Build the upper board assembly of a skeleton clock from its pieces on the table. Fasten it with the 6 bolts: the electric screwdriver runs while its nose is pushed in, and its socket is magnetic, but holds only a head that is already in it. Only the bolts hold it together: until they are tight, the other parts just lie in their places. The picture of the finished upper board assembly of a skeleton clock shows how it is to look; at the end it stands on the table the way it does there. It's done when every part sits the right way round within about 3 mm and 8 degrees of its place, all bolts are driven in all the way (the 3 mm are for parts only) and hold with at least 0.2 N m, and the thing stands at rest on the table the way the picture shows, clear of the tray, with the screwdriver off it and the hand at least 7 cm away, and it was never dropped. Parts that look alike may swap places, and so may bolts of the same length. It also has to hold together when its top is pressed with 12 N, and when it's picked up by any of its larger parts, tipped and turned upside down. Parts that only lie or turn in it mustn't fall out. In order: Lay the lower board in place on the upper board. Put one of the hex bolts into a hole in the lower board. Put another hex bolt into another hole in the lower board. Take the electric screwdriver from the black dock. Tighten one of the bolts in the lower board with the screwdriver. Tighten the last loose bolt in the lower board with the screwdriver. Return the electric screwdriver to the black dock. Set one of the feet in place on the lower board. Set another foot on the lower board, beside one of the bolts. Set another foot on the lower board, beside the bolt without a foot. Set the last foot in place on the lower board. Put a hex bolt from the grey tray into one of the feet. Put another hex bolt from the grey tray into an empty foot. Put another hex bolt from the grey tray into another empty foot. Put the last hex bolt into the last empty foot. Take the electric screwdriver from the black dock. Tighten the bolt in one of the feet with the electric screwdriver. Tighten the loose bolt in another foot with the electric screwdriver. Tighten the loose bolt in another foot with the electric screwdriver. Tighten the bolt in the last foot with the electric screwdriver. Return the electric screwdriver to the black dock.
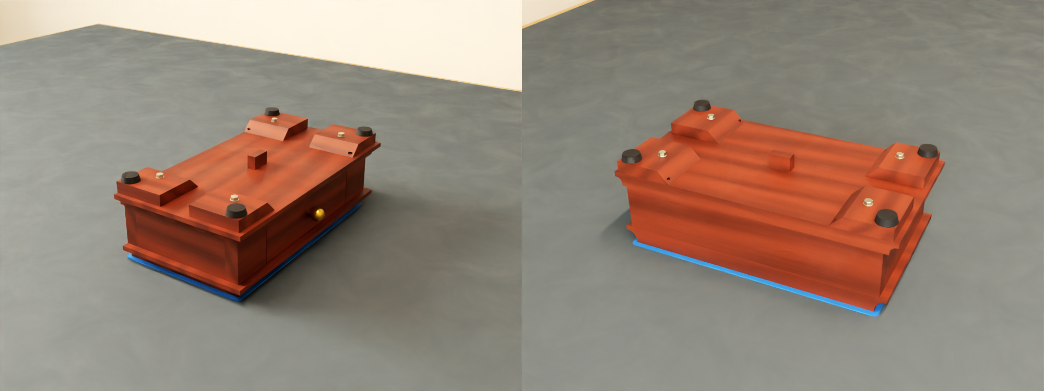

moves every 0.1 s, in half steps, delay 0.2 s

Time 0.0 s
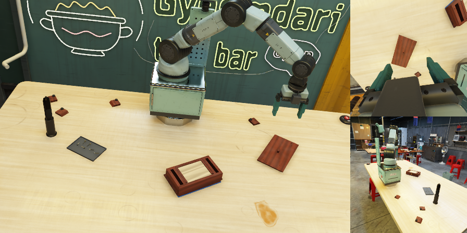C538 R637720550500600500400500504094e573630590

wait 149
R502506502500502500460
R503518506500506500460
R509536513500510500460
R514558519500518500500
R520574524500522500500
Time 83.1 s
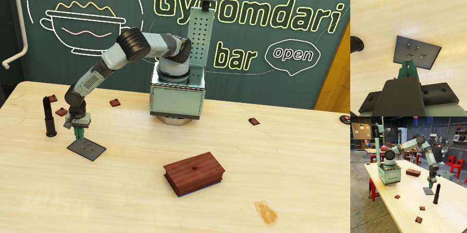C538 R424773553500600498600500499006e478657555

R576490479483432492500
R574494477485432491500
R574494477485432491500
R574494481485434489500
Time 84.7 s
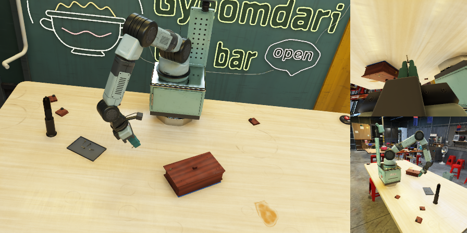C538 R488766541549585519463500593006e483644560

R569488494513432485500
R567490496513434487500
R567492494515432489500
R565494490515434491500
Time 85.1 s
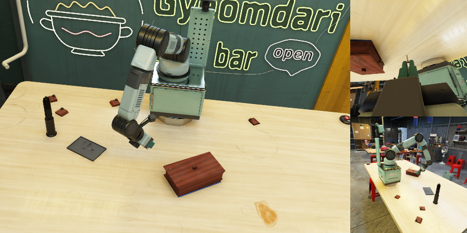C538 R502763539541577549423500564006e495649552

R565494488517434493500
R561494488518434496500
R562492486518434498500
R562492486518432500500
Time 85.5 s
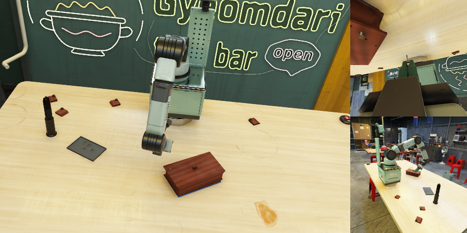C538 R515762538516568572402500521006e511655545

R560492485518434502500
R558492483518434504500
R560492479518432506500
R560490477517432510500
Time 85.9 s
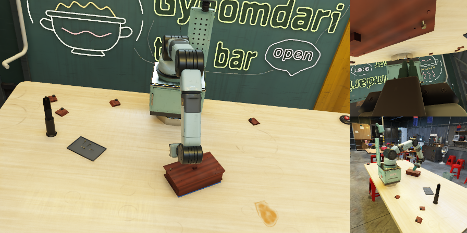C538 R528760535478558579404500473006e529663542

R561490475515432511500
R559490473515432513500
R557492473513434513500
R559492473511434515500
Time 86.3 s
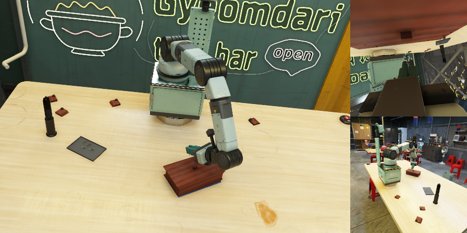C538 R541758530439546564428500431006e550672544

R563490472508430517500
R565490468506430519500
R567492466504432518500
R569492466502434518500
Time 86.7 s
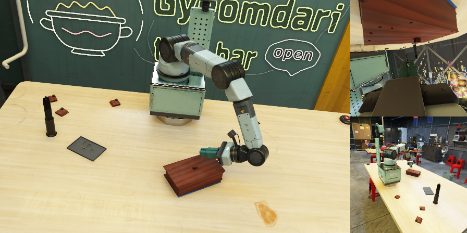C538 R553756524411534529469500405006e569678552

R565498468499436516500
R561506471499442514500
R550522479499452512500
R540538484497464510500
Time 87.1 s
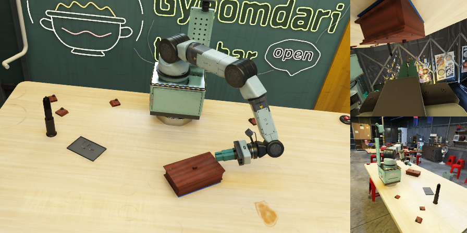C538 R567755517404522485515500401006e583681563

R521540490497478506500
R509532495
R500518498
hold
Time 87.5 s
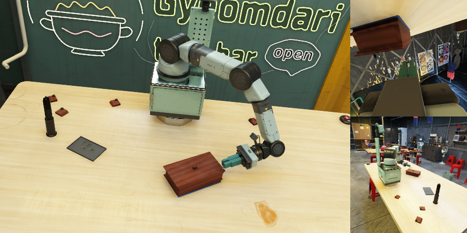C538 R574762514408516464537501407006e590688569

hold
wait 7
R500502502
R497502506
R497502510
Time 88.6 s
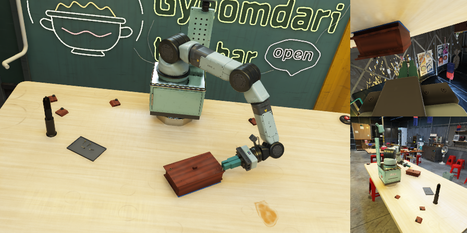C538 R574763514408516464537501407006e590690569

R497500510
R497500510
R497502512
R497502512
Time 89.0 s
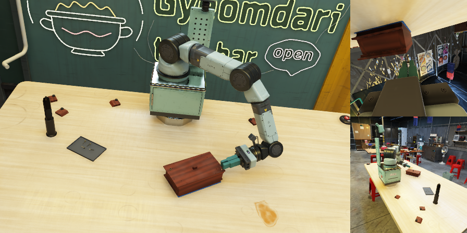C538 R574764516408516464537501407006e590689569

R497502510
R495502510
R495504512
R497504510
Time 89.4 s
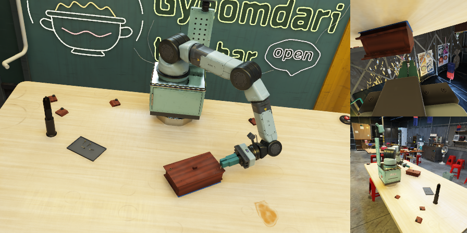C538 R573764518408516464537501407006e591688570

R497504510
hold
R500502504
R500504502
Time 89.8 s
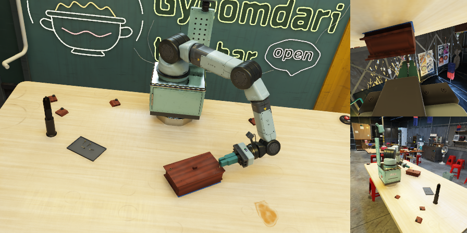C538 R572765520408516464537501407006e591687571

hold
hold
R500502498
hold
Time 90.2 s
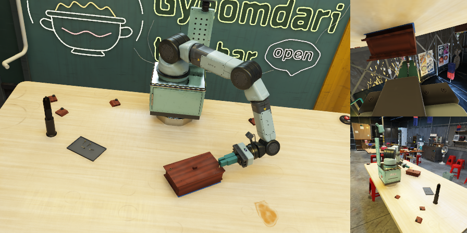C538 R572765521408516464537501407006e591688571

R500502500
R500502500
R500504500
hold
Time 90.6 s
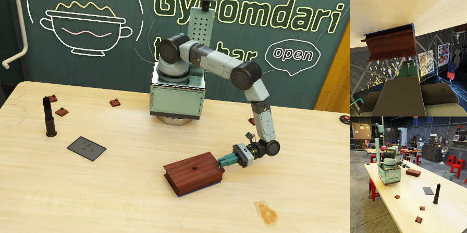C538 R572766521408516464537501407006e591688571

R500502500
R500502500
hold
R500504500
R500506500
